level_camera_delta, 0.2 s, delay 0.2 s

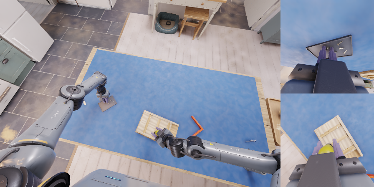R 102 744 17, -36 87 35, 70 0 71, 36. L -310 913 281, 0 94 -34, 100 0 -1, 13. Base. Camera 932, 0 93 36, 100 0 0

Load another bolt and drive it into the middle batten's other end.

R500499500500500500464 L500498499501500500500 B500500500
